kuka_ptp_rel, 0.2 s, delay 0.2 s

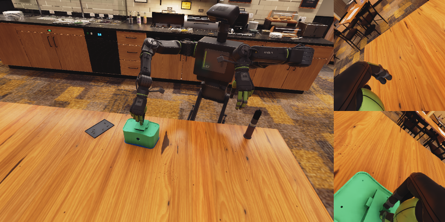R joints 102 33 -124 69 90 -33 31, 667 -227 124, 3 0 -100, 98 20 3, 0, tips 16 36 124, 17 53 126, 7 45 63, -10 43 56, -22 41 51. L joints 120 42 -102 108 77 -93 92, 505 200 312, 0 0 -100, -87 -50 0, 78, tips 15 0 125, 24 -93 126, 7 -94 125, -10 -40 66, -21 -39 59. Torso joints 373. Base. Camera 1276 195 748, -73 -33 -59, -44 90 5

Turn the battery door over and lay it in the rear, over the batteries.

R: PTP_REL {A1 -1.79, A2 0.18, A3 1.52, A4 -0.39, A5 -2.46, A6 -0.22, A7 1.23}
L: PTP_REL {A1 0.22, A2 -0.01, A3 -1.07, A4 0.37, A5 -0.09, A6 0.83, A7 0.53}
L: GRIP(78.8)
SET_torso({t1 4.5})
